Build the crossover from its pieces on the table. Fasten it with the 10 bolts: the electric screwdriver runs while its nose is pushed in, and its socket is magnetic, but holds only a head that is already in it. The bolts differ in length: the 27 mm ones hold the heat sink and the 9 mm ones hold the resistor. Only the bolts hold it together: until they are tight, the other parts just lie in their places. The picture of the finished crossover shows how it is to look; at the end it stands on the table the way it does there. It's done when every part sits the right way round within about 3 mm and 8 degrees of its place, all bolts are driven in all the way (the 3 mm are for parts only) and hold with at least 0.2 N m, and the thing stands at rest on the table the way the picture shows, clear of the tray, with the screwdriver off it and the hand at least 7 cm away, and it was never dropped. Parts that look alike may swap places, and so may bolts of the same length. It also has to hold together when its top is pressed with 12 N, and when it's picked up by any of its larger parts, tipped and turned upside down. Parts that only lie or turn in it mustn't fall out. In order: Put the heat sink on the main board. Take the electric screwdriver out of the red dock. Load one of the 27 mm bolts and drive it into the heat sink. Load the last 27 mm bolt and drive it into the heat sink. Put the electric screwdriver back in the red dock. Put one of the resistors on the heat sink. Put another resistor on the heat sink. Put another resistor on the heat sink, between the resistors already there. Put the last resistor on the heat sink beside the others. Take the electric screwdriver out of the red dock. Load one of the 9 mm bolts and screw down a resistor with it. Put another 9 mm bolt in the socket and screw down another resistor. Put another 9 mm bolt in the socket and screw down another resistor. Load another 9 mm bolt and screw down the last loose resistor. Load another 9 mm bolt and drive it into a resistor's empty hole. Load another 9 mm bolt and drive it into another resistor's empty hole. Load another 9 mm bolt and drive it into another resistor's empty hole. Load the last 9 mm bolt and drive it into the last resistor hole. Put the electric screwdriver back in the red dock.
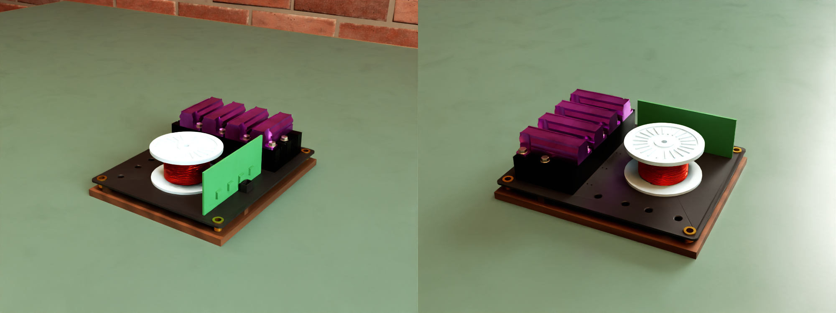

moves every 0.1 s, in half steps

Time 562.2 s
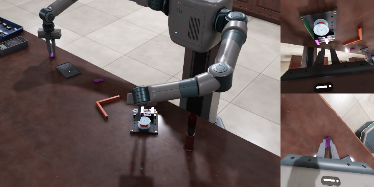C537 R369806751500600500600500493015e432711801 L506781604504571570400501504022e586722575

L502498501
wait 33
R502496501 L502498501500500500540
R502490501 L498498503500500504540
R502482501 L492498507501500510531
R502464501 L481496513504502518500
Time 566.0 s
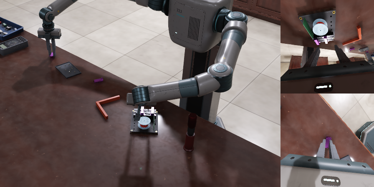C537 R369805751500600500600500493015e433710801 L505781604503571570400499504065e586722575

R504450500 L469496519506504526500
R509438492496500500500 L456494526507504536500
R518438480492498498500 L448494531509504542500
R532444456484496496500 L445490533508504546500
R546454434476492493500 L446490534508504546500
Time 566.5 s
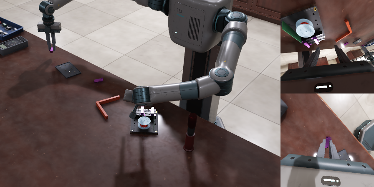C537 R371794748501600496600499494015e435710805 L495780609488566574404474507065e588727576

R561466413467490493500 L446490531507504548500
R570474400461490492500 L446490531509504549500
R576480394458488490500 L444488530509504549500
R580482391456488489500 L445488533510504547500
R579482388454488488500 L445488533510504547500
